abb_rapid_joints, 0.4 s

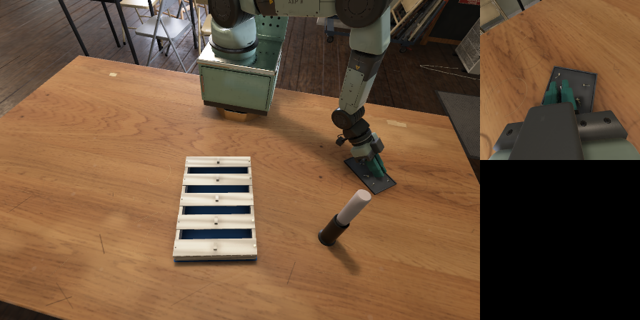R joints -63 69 8 106 12 -45 -12, 225 521 21, 36 68 -64, 88 -47 0, 11. Camera 777 154 651, -61 -11 -79, -22 97 4
MoveAbsJ [-63.0,68.5,8.4,105.7,11.9,-45.3,-11.6], vmax, fine, tool0;
g_MoveTo 11.0;

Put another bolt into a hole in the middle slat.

MoveAbsJ [-63.0,68.5,8.4,105.8,11.9,-45.3,-11.6], vmax, fine, tool0;
g_MoveTo 0.0;
